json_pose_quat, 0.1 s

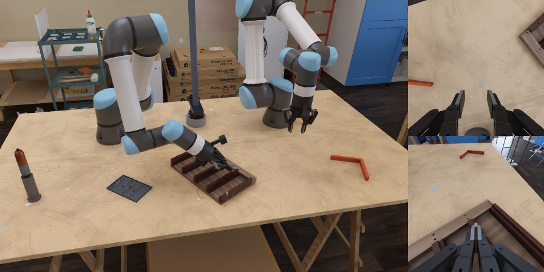R 468 40 825, 8 76 -64, 99 -11 0, 2. L 430 331 949, 0 0 -100, -26 -97 0, 40. Camera 1469 -268 1615, -83 18 -53, 20 98 1
{"right": {"position": [0.468, 0.040, 0.825], "rotation": [0.282, -0.673, -0.606, -0.315], "gripper": 0.002}, "left": {"position": [0.430, 0.331, 0.949], "rotation": [0.002, 0.991, -0.130, -0.001], "gripper": 0.040}}

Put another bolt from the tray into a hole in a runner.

{"right": {"gripper": 0.016}, "left": {"rotation": [0.001, 0.992, -0.130, 0.000]}}
